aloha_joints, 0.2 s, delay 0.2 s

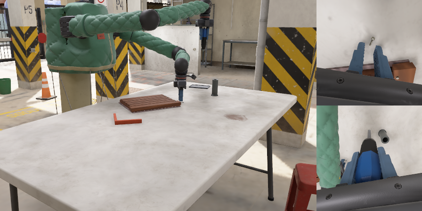R joints 94 2 -79 75 -89 101 -57, 802 232 382, 0 0 -100, 76 64 0, 31. L joints 67 19 -83 92 68 -90 -79, 760 -74 26, 0 -1 -100, 50 -87 1, 18. Torso joints 667. Base. Camera 1387 -1719 470, -41 87 -27, 90 43 0
[1.170, 0.337, -1.443, 1.600, 1.186, -1.563, -1.381, 0.16, 1.639, 0.040, -1.386, 1.310, -1.559, 1.769, -0.994, 0.28, 0.667, 0.000, 0.000, 0.000]

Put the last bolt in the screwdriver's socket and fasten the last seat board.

[1.179, 0.336, -1.459, 1.597, 1.189, -1.559, -1.488, 0.12, 1.640, 0.040, -1.385, 1.309, -1.558, 1.769, -0.995, 0.00, 0.667, 0.000, 0.000, 0.000]
